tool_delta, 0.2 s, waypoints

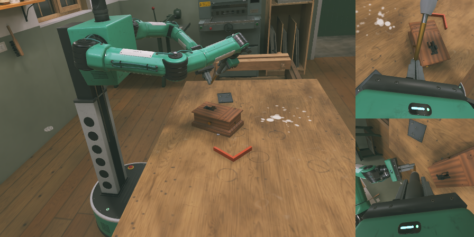R 189 482 1414, -32 74 59, 35 67 -65, 35. L 133 602 1521, 31 74 -59, -88 0 -47, 1. Base. Camera 801, -5 48 88, 100 10 0

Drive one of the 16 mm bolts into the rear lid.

R500499500500500500490 L500500500500500500499 B500501500
